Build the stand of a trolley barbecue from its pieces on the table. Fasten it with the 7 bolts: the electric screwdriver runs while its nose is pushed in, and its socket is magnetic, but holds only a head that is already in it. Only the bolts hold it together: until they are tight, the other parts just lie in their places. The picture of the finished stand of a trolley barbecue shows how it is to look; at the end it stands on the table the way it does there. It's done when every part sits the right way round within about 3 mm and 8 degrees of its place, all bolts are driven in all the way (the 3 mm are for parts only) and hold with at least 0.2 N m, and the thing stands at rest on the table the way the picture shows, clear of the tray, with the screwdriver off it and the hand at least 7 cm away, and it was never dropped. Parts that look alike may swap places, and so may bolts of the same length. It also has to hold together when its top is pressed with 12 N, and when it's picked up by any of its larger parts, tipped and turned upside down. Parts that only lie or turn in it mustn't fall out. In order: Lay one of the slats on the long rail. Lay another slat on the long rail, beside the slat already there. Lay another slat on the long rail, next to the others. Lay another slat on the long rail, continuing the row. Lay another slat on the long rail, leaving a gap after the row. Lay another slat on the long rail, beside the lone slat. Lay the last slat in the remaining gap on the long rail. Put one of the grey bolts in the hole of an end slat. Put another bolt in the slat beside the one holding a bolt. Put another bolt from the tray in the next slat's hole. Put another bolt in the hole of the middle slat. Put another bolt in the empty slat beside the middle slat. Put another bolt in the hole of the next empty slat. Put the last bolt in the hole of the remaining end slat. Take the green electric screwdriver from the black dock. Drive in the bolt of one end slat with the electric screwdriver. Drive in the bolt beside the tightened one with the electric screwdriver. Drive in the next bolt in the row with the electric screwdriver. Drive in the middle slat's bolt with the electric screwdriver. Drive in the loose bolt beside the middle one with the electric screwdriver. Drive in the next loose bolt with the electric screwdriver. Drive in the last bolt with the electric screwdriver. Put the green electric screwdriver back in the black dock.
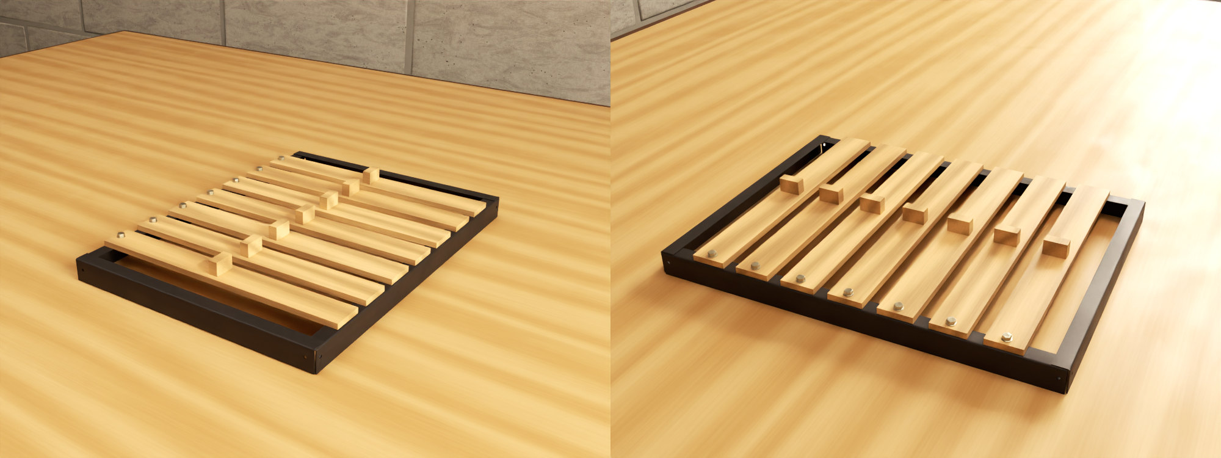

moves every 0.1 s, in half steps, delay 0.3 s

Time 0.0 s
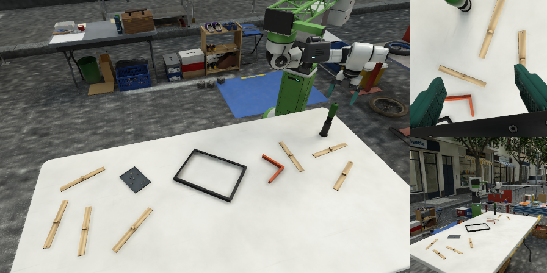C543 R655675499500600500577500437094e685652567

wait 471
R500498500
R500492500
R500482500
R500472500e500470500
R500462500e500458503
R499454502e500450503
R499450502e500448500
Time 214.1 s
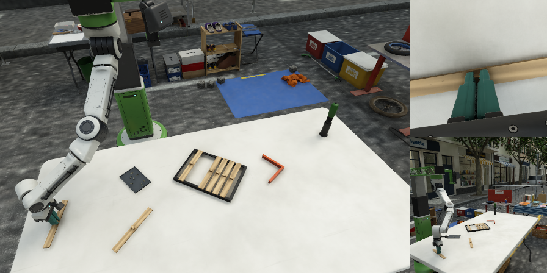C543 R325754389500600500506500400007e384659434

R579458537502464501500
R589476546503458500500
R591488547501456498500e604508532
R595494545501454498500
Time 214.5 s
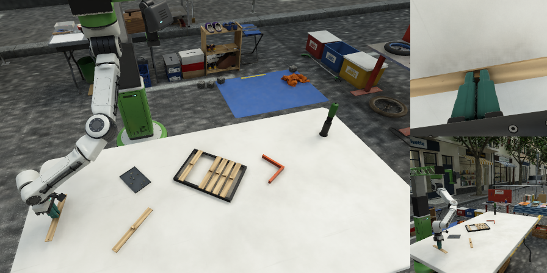C543 R331743392500600499516499401007e398655432

R598496542501454498500
R595500545503454500500e590512557
R593502548502454501500
R595504548500454500500
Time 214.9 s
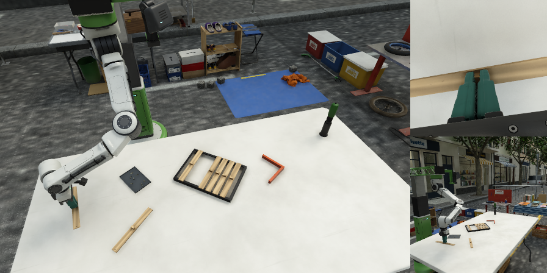C543 R350740401500600499546499411007e421657438

R595504548501454498500e576506574
R595502545501454498500
R595500545501454498500
R595500545502456501500
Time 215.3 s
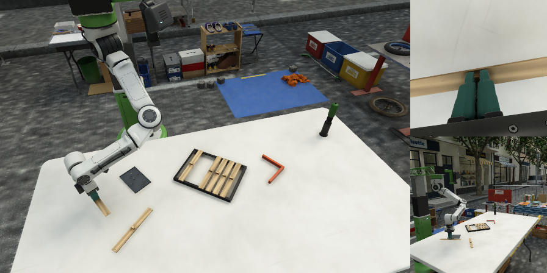C543 R371740411499600499573500432007e440660452

R594498544502456501500e559496585
R594496544501454498500
R592496545501454498500
R589496546500456500500
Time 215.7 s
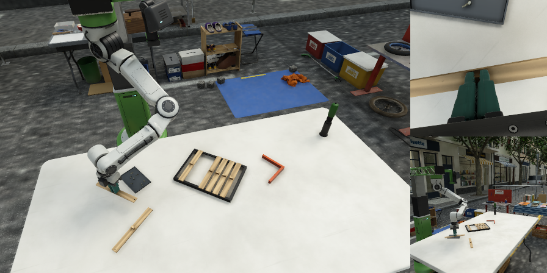C543 R391740421500600500592500460007e454661470

R589498546500456500500
R593500548501456498500e528486591
R594500550501454498500
R594498547500454500500
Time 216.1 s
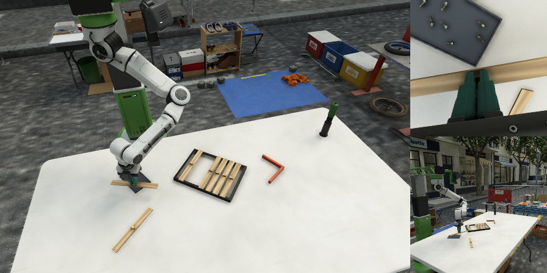C543 R411739430500600500600500493007e465660490

R594498544500456500500
R593498541500456500500
R593498541500454500500e502484569
R595498545500454500500
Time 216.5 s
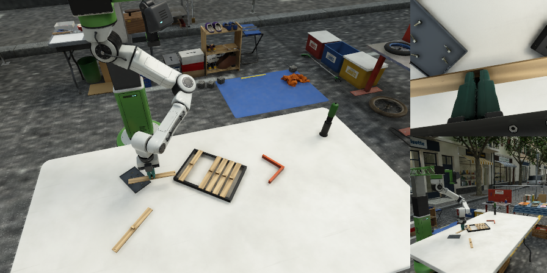C543 R430739440500600500596500526007e469657510

R597498546500456500500
R595496545501456498500
R594498544501454498500
R591502544500456500500
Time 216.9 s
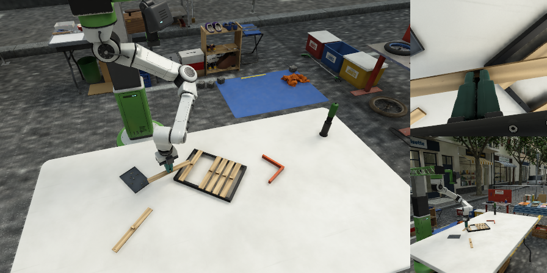C543 R450739449500600500582500557007e470654525

R585510542500458500500e490498534
R568526533500466500500
R549536522500478500500
R524532512498490499500
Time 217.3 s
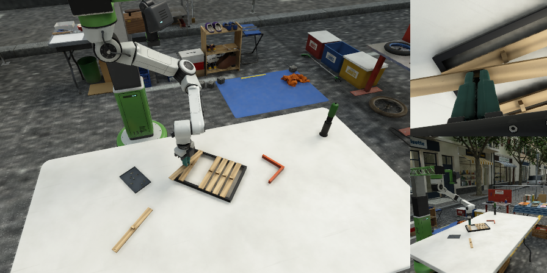C543 R471739459500600500559500580007e467653537

R509524505500496497500
R500520500
R500516500
R500508500
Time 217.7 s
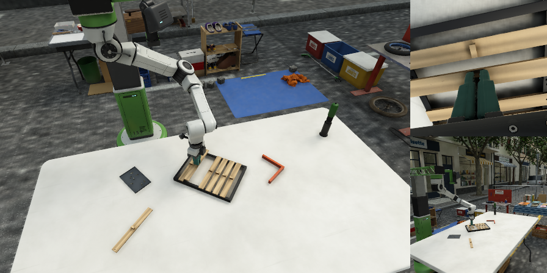C543 R482745464500600500544500590007e465655539

hold
hold
hold
hold
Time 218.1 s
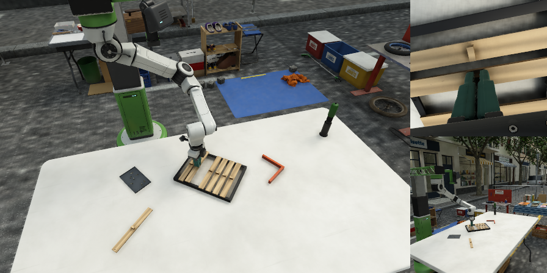C543 R482749464500600500544500590007e464657538

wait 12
R500500500499500502500
R500502497500500503500
R500504497500500503500
R500506497
R500506500
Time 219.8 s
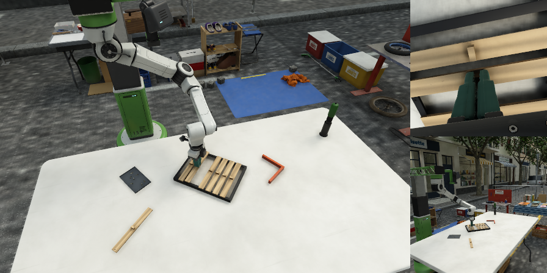C543 R482749464500600500544500590007e464657538

hold
R499502502
R500502500
R500504500
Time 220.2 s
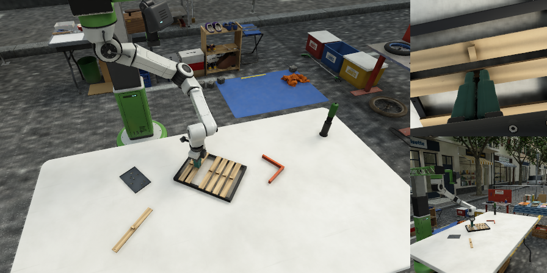C543 R482750463499600500544501590007e464658537

hold
R502502501
R500500500
hold
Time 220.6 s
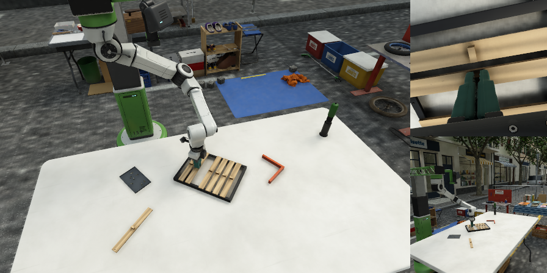C543 R482751463499600500544501590007e464658537

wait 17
R500500500500500500517
hold
hold
hold
hold
R499498502
hold
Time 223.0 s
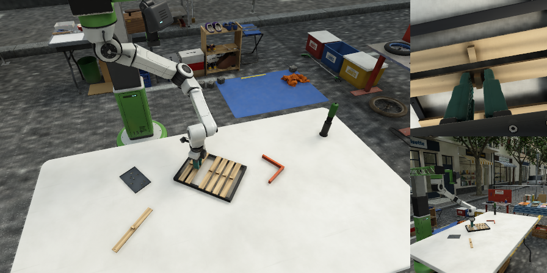C543 R482751463499600500544501590018e464658537

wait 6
R500500500
hold
hold
hold
hold
hold
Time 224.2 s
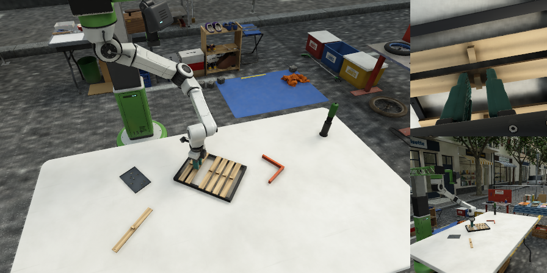C543 R482751464499600500544501590024e464658537

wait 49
R500498500
R498488499
R495476493
R479466475
R460460451500502500500
R444468433
R433482424501502498500
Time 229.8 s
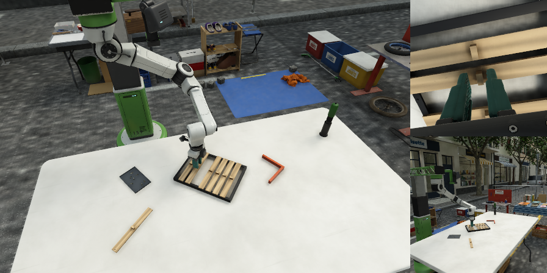C543 R481747463499600500544501590024e465657537

R427494419500504500500e508514428
R431498417
R434500417500502500500
R433500415500502500500
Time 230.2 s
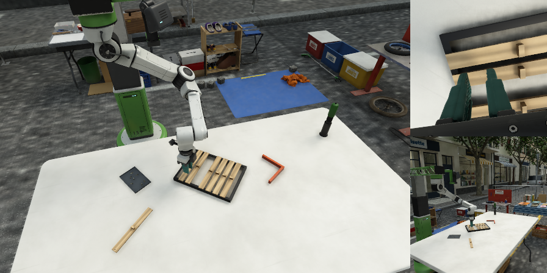C543 R468742448499600500545500589024e466658529

R433502415500504500500
R431502417e486510410
R430500418498502499500
R430496418498502499500
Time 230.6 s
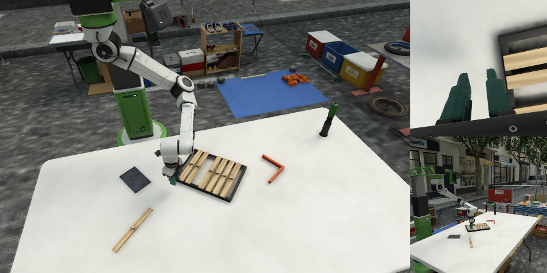C543 R454742430499600501547500588024e466662512

R431498417498504499500
R435498415e469500406
R436498418
R434498419500502500500
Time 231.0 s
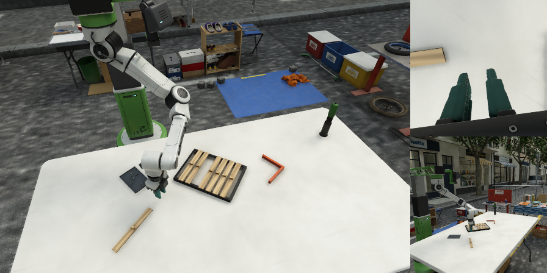C543 R439742413499600501549500587024e462664492

R432500420500504500500
R433500418497504500500e448488412
R443504431
R455506447
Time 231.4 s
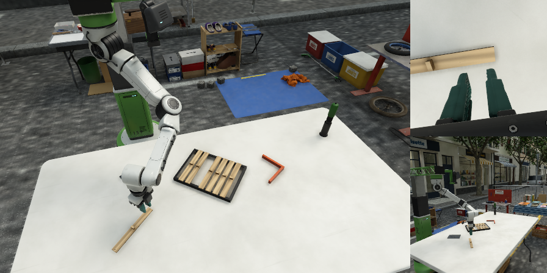C543 R425742395500600501550499586024e454664473

R475512471
R492516488
R500512497
R500504500500502500500
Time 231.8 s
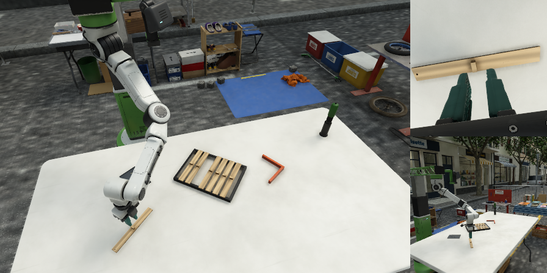C543 R414743382500600500552500586024e443662457

R500498500
hold
hold
hold
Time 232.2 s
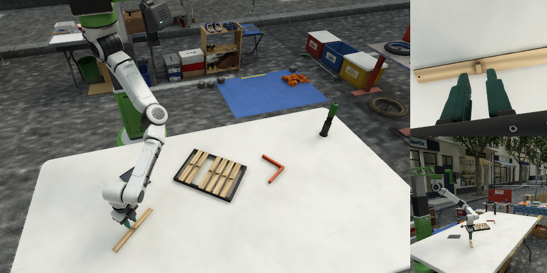C543 R413745381500600500552500585024e441663456

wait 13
R500504500
R500514500
R500524500
R499534502
R499536502
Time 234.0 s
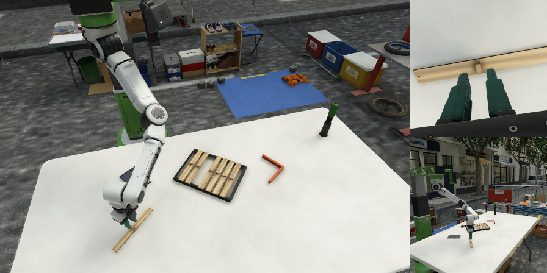C543 R413745381500600500552500585024e441663455

R502528501
R503518500
R500514500
R499510502
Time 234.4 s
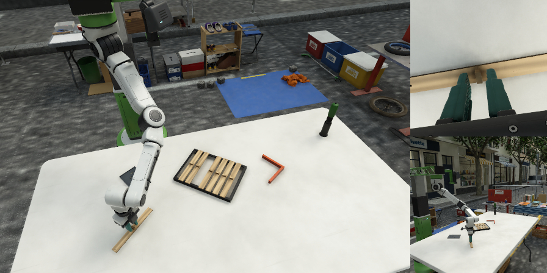C543 R413753381500600501552500585024e438665455

hold
hold
R500500500500500500476
hold
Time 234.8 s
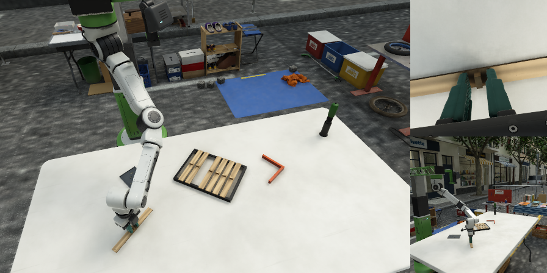C543 R413755381500600501552500585024e436666455

hold
hold
hold
hold
hold
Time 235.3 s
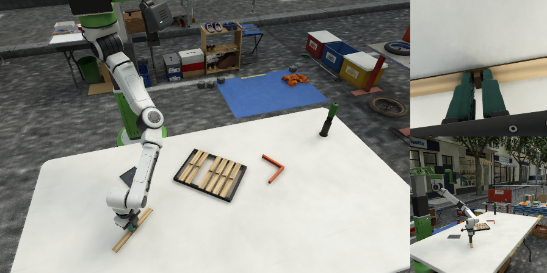C543 R414756381500600501552500585010e436666455

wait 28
R500496500
R500486500
R502472504e520488504
R505454509500506500500
R514442517500518500500
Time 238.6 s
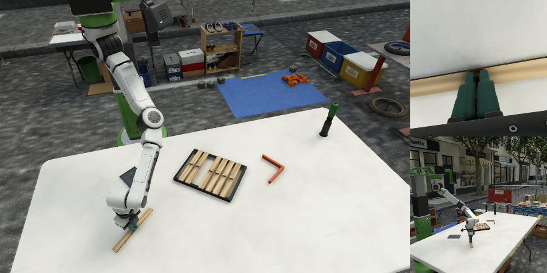C543 R414755381500600500552500585007e436666455

R533446532500536500500
R548458548500552500500
R558472559502564501500e562480554
R561484561503570500500
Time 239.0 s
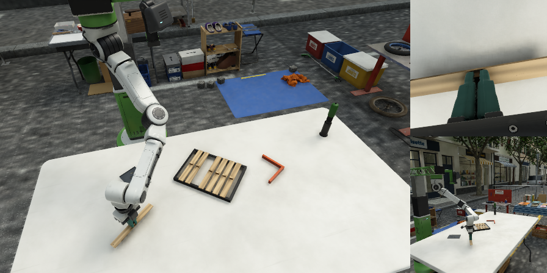C543 R415747383500600500557500582007e442663457

R564492564501572498500
R563498565500572500500
R561498564502572501500e547474560
R560500563502572501500
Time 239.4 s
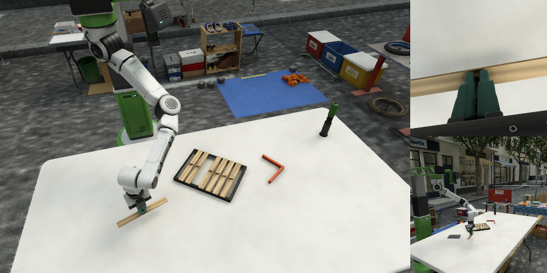C543 R425740393500600500583500555007e455659469

R561498564500572500500
R563500565500572500500
R564498566500572500500e535466558
R566498565501572498500
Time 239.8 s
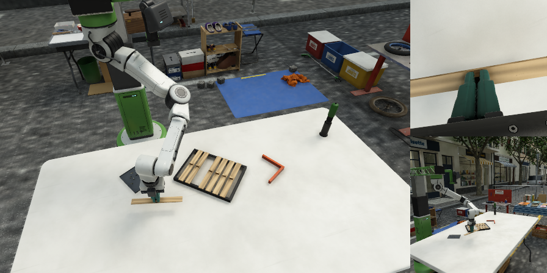C543 R438740406500600500600500505007e465655482

R563496565501572498500
R560496565502572501500
R563496565500572500500
R564498564500572500500
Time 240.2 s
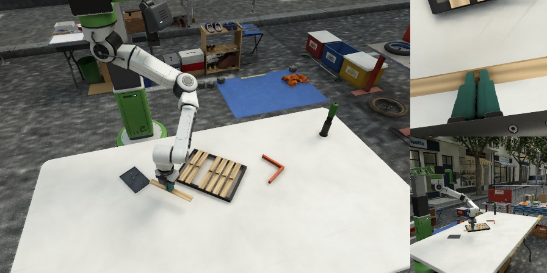C543 R454740422500600500585500448007e473648495

R560498563500572500500e515466551
R558500561500572500500
R560498563500572500500
R563500562500572500500
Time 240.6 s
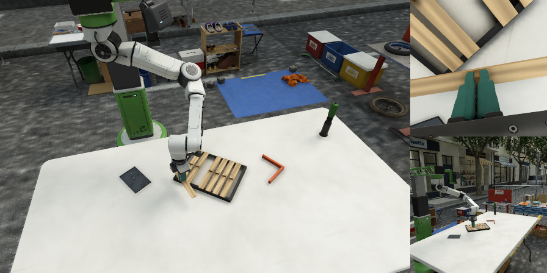C543 R465739434500600500553500415007e477642508

R564504561500572500500
R559510557500566500500
R545524546500552500500e496500523
R530534533500536500500
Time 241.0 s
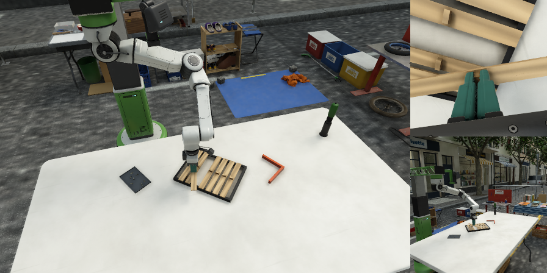C543 R480739449500600500496500400007e479636519

R516532516500518500500
R505524507
R502518501
R498514499
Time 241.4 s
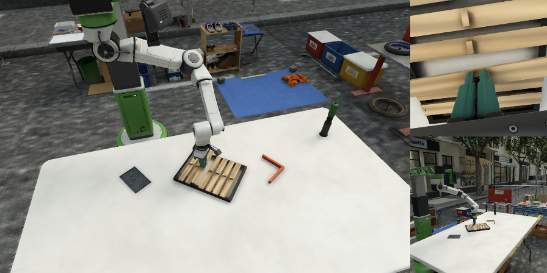C543 R490744459500600500459500409007e478636524

R498508499
hold
hold
hold
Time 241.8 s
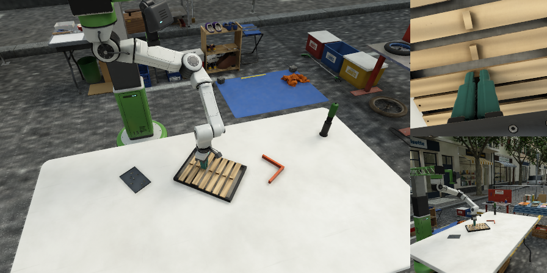C543 R491748459500600500457499410007e477639524

hold
R500498500500502500500
hold
hold
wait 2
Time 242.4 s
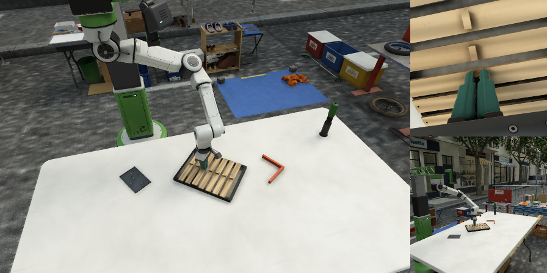C543 R491749459500600500456500410007e477640524

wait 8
R499502502
R497504503
R497506503
R499506502
R500506500
R500504497
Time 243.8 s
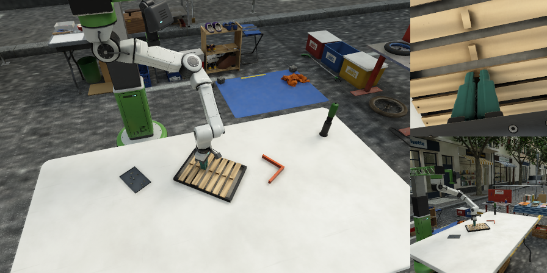C543 R490749460500600500456500410007e477640524

R500502497
R500502500
R499504502
R499504502
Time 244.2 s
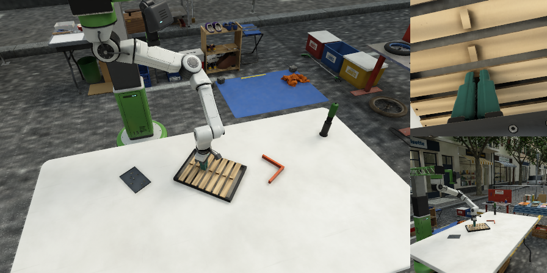C543 R490750459500600500456500410007e476641523

R500498500
hold
hold
hold
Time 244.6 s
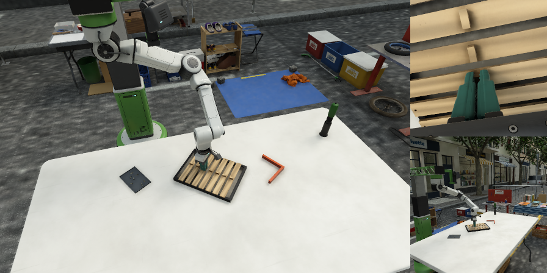C543 R490751459500600500456499410007e476641523

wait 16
R500498503
R499496504500498500500
hold
hold
R500500500
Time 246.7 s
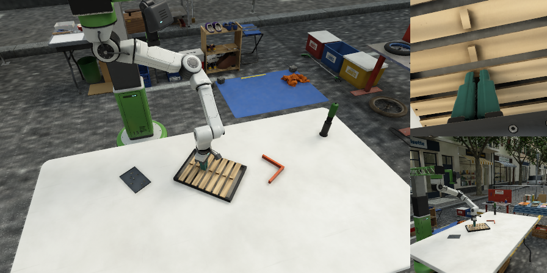C543 R490750460500600500456500410007e476641523

R500502500
hold
R500500500
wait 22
R500498500
hold
hold
hold
R498500499
R498502499
R498504499
R500500500
hold
hold
hold
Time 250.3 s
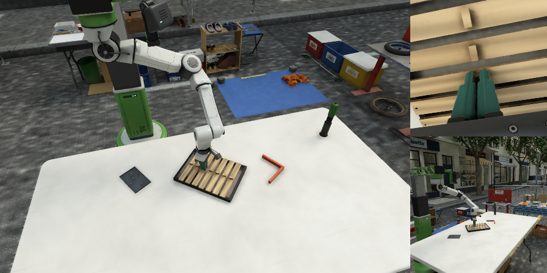C543 R490750460500600500457500410007e476641524

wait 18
R500498500499500502500
hold
hold
hold
R500502500
R500504500
R500504500
R500500500
hold
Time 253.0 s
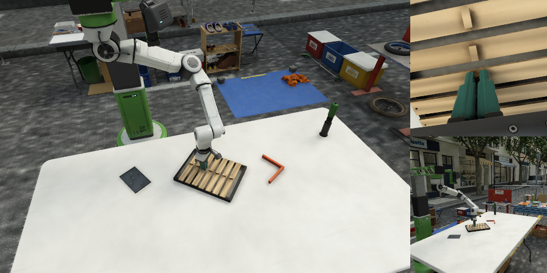C543 R490750460499600499457499410007e476641524

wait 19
R500500500498500499500
R499498502
R500498503498500499500
R500500500
hold
R498502499
